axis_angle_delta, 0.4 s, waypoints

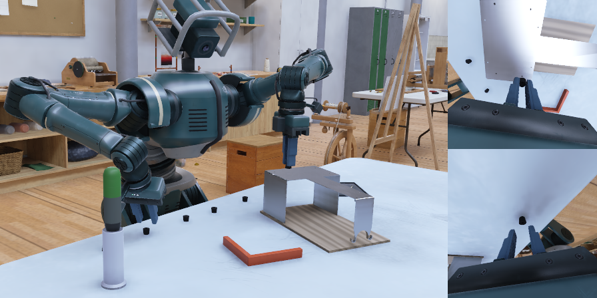R 250 -366 44, -26 46 -85, -87 -49 0, 27. L 440 -53 165, 0 -1 -100, 87 -50 0, 14. Base. Camera 1180 -1194 465, -63 75 -20, 76 65 2

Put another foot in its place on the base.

right position: 0.0 0.0 -0.2; rotation: -0.73 -0.45 -0.52 0.1
left position: 0.0 0.0 -0.2; rotation: 0.95 -0.30 -0.09 0.4; gripper: 1.0
base: 0.0 0.0 0.0
